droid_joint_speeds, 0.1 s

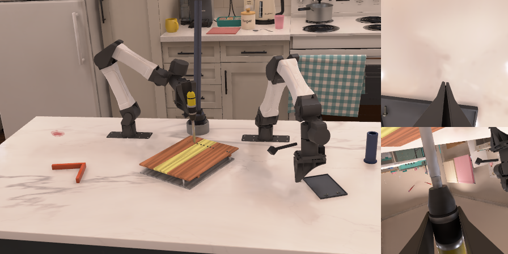R joints 87 -20 143 -14 144 15, 209 22 935, 84 52 -18, -52 85 1, 32. L joints -24 29 89 53 89 78, 461 431 789, 14 4 -99, -97 -22 -14, 1. Camera 2036 417 1634, -90 -20 -38, -19 98 -6

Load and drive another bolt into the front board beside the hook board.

[0.00, 0.02, 0.02, -0.05, 0.02, 0.04, 0.64, 0.18, -0.04, 0.15, -0.42, -0.27, -0.33, 1.00]
